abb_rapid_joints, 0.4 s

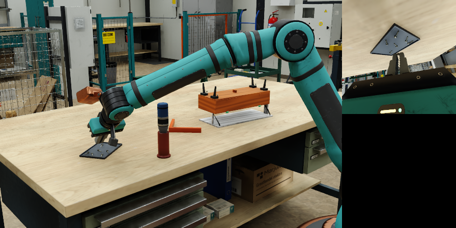R joints -58 25 89 -51 52 86, 649 688 55, 70 -1 -71, 1 100 0, 6. Camera -587 1229 505, 80 -54 -26, -57 -82 -2
MoveAbsJ [-58.1,25.1,88.8,-50.8,51.9,86.2], vmax, fine, tool0;
g_MoveTo 6.0;

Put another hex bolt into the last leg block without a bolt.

MoveAbsJ [-53.8,17.9,91.1,-45.9,50.9,89.2], vmax, fine, tool0;
g_MoveTo 0.0;
